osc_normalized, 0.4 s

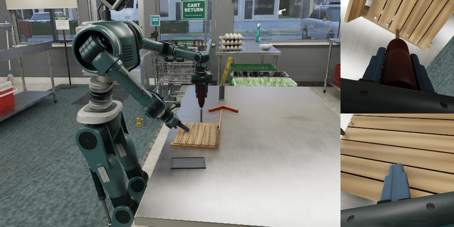R 361 157 33, 72 27 -64, 34 -94 -1, 0. L 431 289 181, 0 1 -100, -98 -22 0, 37. Base. Camera 482 -1366 631, -13 94 -32, 99 13 -2

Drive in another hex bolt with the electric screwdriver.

[0.000, 0.000, 0.000, 0.000, 0.000, 0.000, 1.00, 0.000, -0.004, -0.034, 0.000, 0.000, 0.000, 1.00, 0.000, 0.000, 0.000]
